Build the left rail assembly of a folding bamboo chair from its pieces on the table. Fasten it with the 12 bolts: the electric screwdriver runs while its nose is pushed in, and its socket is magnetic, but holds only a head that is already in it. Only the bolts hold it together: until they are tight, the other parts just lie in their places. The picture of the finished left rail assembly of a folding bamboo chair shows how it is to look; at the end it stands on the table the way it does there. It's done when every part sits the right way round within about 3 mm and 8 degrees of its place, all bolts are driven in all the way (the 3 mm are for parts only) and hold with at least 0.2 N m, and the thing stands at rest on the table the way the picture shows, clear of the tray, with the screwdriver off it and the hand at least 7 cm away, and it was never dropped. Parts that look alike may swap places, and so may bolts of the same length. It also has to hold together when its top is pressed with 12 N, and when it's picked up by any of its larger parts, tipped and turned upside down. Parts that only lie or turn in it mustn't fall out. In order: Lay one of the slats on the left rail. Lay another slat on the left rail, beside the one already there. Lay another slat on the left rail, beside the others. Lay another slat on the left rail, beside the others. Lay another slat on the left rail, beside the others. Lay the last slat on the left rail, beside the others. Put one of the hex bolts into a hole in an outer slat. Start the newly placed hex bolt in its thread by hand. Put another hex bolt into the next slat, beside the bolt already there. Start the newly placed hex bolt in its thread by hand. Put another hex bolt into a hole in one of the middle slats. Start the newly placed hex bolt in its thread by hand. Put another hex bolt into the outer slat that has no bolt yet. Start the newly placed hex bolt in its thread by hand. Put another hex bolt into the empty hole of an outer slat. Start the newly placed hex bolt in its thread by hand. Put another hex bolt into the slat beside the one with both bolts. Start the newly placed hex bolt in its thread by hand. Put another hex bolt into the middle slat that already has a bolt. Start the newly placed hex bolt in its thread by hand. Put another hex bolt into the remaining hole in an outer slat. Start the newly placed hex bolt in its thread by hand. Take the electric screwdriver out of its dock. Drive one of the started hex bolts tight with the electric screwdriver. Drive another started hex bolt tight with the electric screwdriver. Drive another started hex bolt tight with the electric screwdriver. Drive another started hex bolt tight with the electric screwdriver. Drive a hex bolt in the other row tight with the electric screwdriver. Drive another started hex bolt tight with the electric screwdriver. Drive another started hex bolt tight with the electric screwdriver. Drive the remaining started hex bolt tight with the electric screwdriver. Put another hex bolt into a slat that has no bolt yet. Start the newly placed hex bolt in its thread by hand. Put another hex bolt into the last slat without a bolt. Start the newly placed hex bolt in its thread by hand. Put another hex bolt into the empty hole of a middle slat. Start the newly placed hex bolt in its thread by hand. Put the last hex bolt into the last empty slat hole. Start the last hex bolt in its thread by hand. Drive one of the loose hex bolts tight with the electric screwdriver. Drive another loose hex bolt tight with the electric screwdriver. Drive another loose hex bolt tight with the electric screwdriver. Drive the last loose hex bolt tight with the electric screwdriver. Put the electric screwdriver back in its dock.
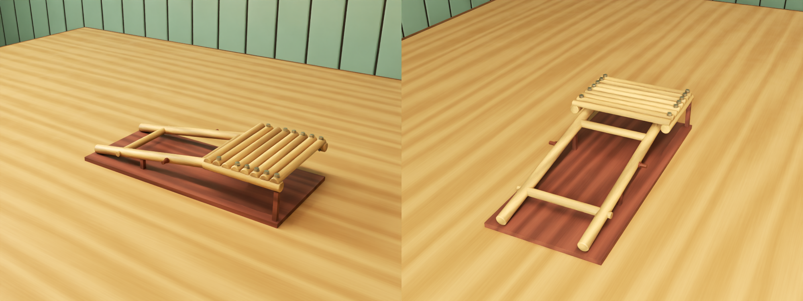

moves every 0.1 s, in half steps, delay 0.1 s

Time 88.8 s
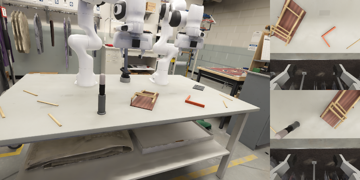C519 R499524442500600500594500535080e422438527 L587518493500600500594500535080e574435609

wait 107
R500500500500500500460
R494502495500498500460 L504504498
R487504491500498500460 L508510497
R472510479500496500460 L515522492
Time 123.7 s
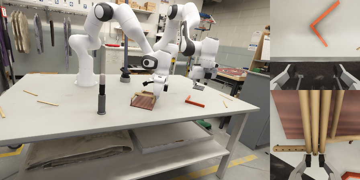C519 R546586468500600500530500596016e458466506 L614561478500600500594500535080e586444572

R506500499
R508500499
R508498499
R506500499500498500500
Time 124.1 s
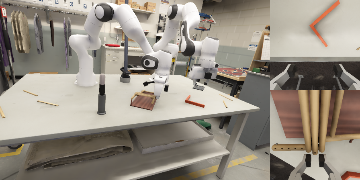C519 R547586468500600500530500596016e459467506 L614561478500600500594500535080e586444572

hold
hold
R500500498500500500490
hold
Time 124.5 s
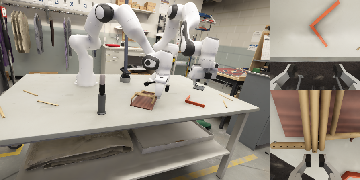C519 R548586468500600500529500596016e459467506 L614561478500600500594500535080e586444572

R500500500
hold
hold
R498500500
R496500502
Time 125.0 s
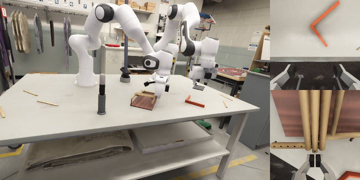C519 R548586468500600500529500596003e459467506 L614561478500600500594500535080e586444572

R494500501
R494500501
R494498501
R496498502
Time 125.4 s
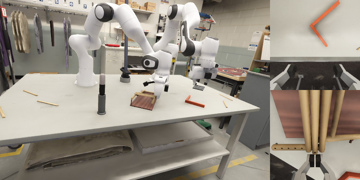C519 R546586468500600500529500596003e459466506 L614561478500600500594500535080e586444572

R496500502
R494502501
hold
R498500502
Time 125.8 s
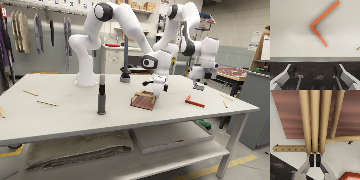C519 R545586468500600500529500596003e458466506 L614561478500600500594500535080e586444572

hold
hold
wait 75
L502500500500500500460
L506504501500502500460
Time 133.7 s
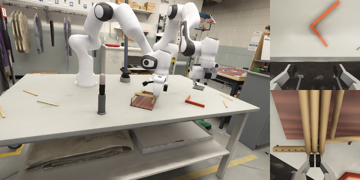C519 R545586469500600500529500596003e458466506 L614561478500600500594500535080e586444572

R502498498 L516506500500506500460
R504494498 L532512501500510500460
R506490499 L550516503500516500471
R506480499 L566524507500522500500
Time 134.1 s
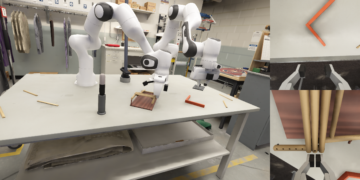C519 R546585468500600501529500596003e458466506 L619563478500600500595500530040e587445571

R504466496 L578526506500526500500
R499450492 L588530505500528500500
R491436489 L592532506500530500500
R487424491 L594532506500530500500
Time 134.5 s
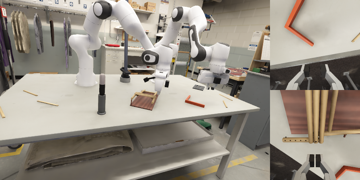C519 R546577467500600500529500596003e456463507 L635568480499600501599501510022e593448567

R485412490 L596530506498530500500
R479406490 L596532508498532500500
R475402487 L593536510498532498500
R467406484 L587534509500528498500
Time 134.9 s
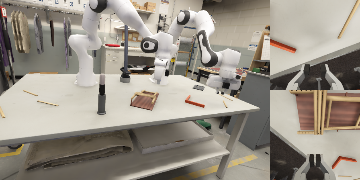C519 R542559465500600500529500596003e449454511 L655575482499600501599501486022e603454562

R456416479 L582532509500526500500
R443434472 L570532506498522500500
R433452465 L556534504498518500500
R422474459 L536532500500512498500
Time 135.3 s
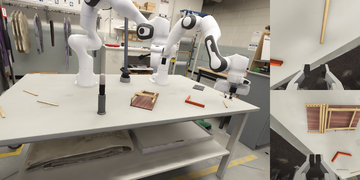C519 R533543460500600500528500596003e439447517 L671582483499600501595501468022e612461560

R414488457 L524526501500508498500
R410496454 L510518499
R408498454 L504512500
R405500451 L498506498
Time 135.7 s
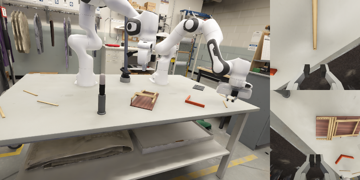C519 R515540451500600501528499596003e431442520 L675587484499600501593501463022e617466558

R400502453 L498504500
R400502453
R400500453
R404498453
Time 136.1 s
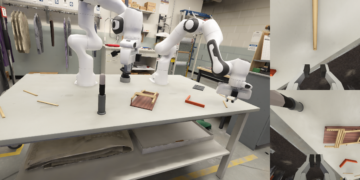C519 R497541442500600501528499596003e425440522 L675588484500600501593501463022e617467558

R406494454
R408490454
R408484456
R408478456
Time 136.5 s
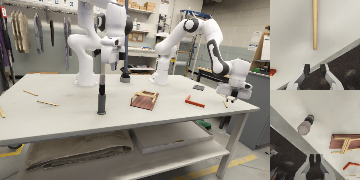C519 R475539431500600501528499596003e420439523 L675588484500600501593501463022e617467558

R408472456
R410466454
R418466457
R434468463
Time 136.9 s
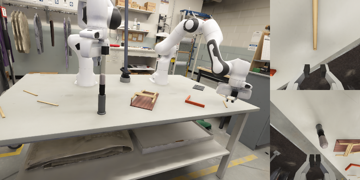C519 R457533421501600501528499596003e416438524 L675588484500600501593501463022e617467558

R449474470
R464482480
R475490487
R488496495
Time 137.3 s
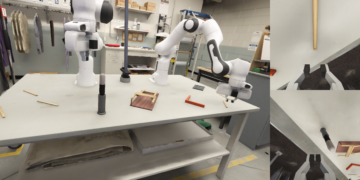C519 R447528415501600501529499596003e414438523 L675588484500600501593501463022e617467558

hold
hold
hold
hold
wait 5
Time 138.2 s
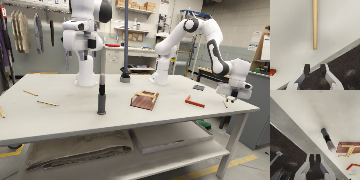C519 R446528415500600501529499596003e413438523 L675588484500600501593501463022e617467558

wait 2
L500502500500500500496
L500508502
L500516502
L502528502
L502536502
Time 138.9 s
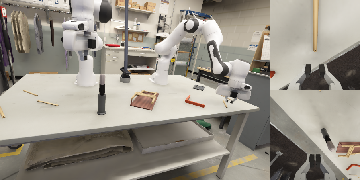C519 R446528415500600501529499596003e413438523 L675590484500600501593501463018e617467557

L502540502
L502536500
L502526500
L500518502
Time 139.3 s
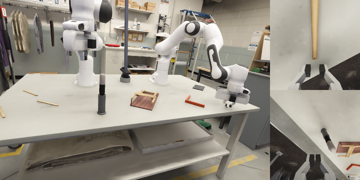C519 R446528415500600501529499596003e413438523 L676598484499600501593501463018e619472555

L500510500
L500508502500502500500
hold
hold
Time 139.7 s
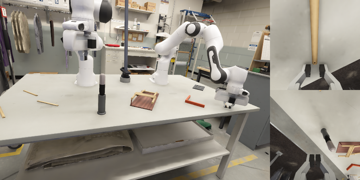C519 R446528415500600501529499596003e413438523 L676600484500600501593501463018e620474554

L500500498
hold
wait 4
L500500502
L500500504
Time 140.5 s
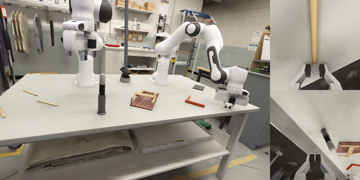C519 R446528415500600501529499596003e413438523 L676600484500600501593501463018e620474554

L502500504
hold
hold
L500502500
